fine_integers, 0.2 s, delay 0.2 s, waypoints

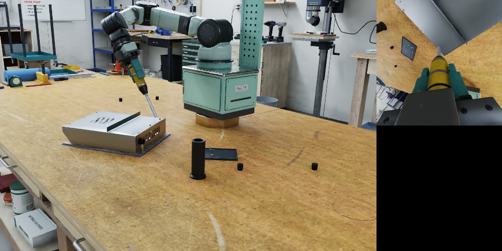R 352 -73 983, -16 48 -86, -11 -87 -47, 36. Camera 1094 1133 1217, -61 -74 -29, -78 63 1
35204,-7255,98280,-26270,857,2450,3559

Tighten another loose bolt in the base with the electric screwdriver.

35023,-7314,98568,-26191,823,2347,2586
